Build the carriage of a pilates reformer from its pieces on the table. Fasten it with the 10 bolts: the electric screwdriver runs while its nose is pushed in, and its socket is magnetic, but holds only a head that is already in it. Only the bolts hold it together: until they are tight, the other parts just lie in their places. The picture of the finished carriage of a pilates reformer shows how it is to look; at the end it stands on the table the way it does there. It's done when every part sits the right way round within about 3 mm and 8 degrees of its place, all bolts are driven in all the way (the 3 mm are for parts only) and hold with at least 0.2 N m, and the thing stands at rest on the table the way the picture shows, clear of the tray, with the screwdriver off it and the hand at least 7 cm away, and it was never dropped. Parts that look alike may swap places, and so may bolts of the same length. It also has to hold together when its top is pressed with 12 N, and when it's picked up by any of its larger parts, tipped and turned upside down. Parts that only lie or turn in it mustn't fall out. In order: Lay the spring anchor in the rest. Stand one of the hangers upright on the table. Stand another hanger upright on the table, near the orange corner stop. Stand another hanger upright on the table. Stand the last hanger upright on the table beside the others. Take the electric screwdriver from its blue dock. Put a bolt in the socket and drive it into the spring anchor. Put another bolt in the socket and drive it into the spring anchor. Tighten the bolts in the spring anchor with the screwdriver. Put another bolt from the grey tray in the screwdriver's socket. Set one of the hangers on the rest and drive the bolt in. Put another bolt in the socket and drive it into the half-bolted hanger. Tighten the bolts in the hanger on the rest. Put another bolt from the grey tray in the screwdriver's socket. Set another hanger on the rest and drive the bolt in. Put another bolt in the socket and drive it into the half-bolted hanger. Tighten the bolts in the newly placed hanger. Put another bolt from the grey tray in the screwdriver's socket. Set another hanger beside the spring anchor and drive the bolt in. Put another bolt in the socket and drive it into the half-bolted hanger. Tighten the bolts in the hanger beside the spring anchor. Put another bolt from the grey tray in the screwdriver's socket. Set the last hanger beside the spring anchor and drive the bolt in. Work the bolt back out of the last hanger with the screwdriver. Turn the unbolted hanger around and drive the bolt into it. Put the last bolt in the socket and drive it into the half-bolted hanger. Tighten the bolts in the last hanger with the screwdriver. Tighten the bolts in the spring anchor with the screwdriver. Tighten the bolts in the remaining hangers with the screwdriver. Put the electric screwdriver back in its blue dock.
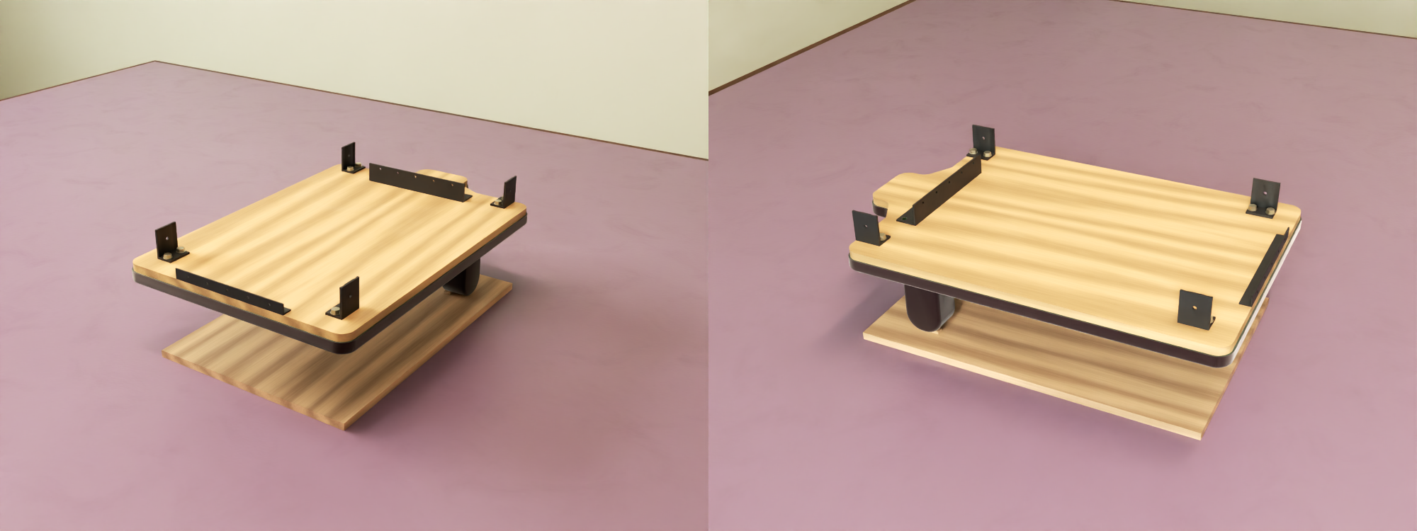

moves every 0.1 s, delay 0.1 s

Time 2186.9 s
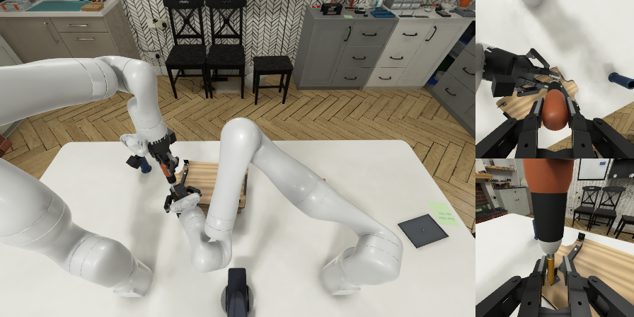C550 R447671355451531582586500552026e504591341 L445641355500600499420501560034e419528289

hold
hold
hold
hold
hold
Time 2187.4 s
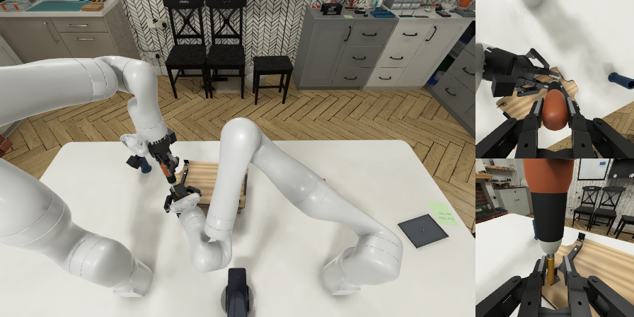C550 R447671355451531582586500552026e504591341 L445641355500600499420500560034e418528289

hold
hold
hold
hold
hold
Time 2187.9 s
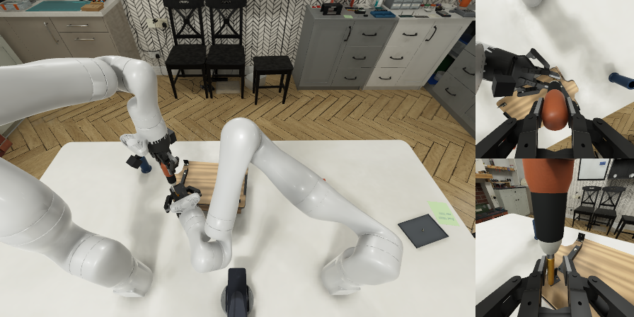C550 R447671355451531582586500552026e504591341 L445641355500600498420501560034e419528289

hold
hold
hold
hold
hold
